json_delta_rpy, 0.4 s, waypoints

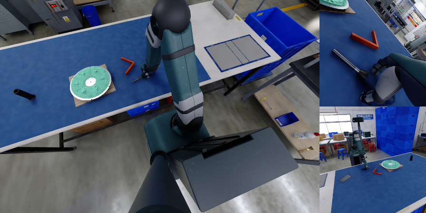R 542 81 20, 0 -3 -100, 98 17 0, 58, tips 15 10 124, 21 84 125, 5 83 125. Base. Camera -7 155 721, 34 -12 -93, -33 -95 0

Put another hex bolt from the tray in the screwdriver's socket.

{"arm": {"position": {"x": 1.1, "y": -0.6, "z": 43.4}, "grip": 0.62, "thumb": {"thumb_x": 0.1, "thumb_y": -0.6, "thumb_z": 0.0}, "index": {"index_x": -0.1, "index_y": 0.8, "index_z": 0.0}, "middle": {"middle_x": 0.0, "middle_y": 0.7, "middle_z": 0.0}}}
